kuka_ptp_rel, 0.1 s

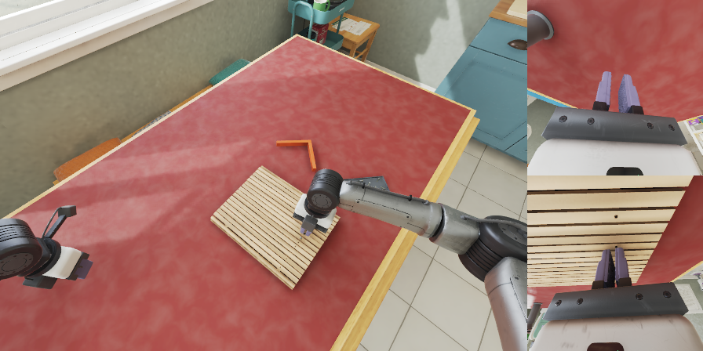R joints 64 36 -85 102 79 -83 -86, 453 -127 47, -18 10 -98, -49 -87 0, 6. L joints 64 89 -83 129 77 -76 33, 330 420 129, 0 0 -100, -15 -99 0, 16. Torso joints 385. Base. Head 0 58. Camera 229 0 680, 54 0 -84, 0 -100 0

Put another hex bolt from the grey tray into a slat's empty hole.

R: PTP_REL {A1 -0.16, A2 -0.06, A3 -0.08, A4 -0.16, A5 -0.15, A6 0.16, A7 -0.08}
R: GRIP(0.2)
